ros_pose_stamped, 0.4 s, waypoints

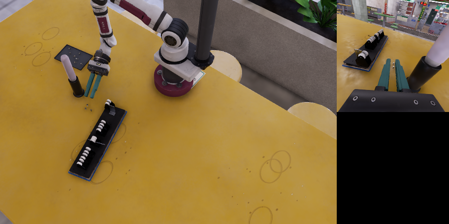R 297 -203 812, 88 34 -32, 39 -92 8, 13. Camera 673 495 1875, -41 -32 -85, -62 79 0
pose: {position: {x: 0.2967, y: -0.2031, z: 0.8121}, orientation: {x: -0.791, y: -0.185, z: -0.577, w: 0.083}}
gripper: {position: 0.0131}

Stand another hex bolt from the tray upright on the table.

pose: {position: {x: 0.2823, y: -0.1810, z: 0.8454}, orientation: {x: -0.731, y: -0.385, z: -0.563, w: 0.012}}
gripper: {position: 0.0161}
